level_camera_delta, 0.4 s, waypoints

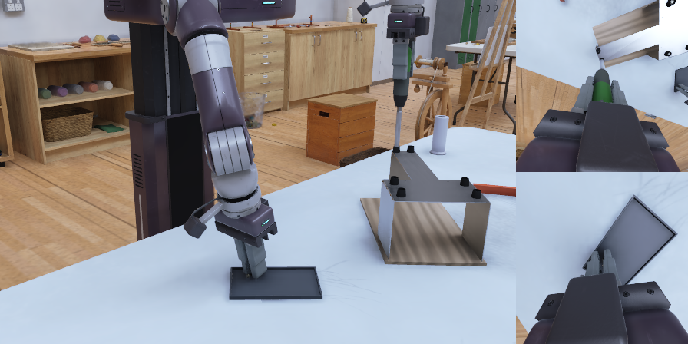R -3 452 835, 17 97 18, 73 0 -68, 10. L 311 173 1182, 4 100 -2, -51 0 -86, 32. Base. Camera 1231, 0 32 95, 100 -1 0

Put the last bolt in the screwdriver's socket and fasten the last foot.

R500500500500500500497 L499503501500500500490 B500500500
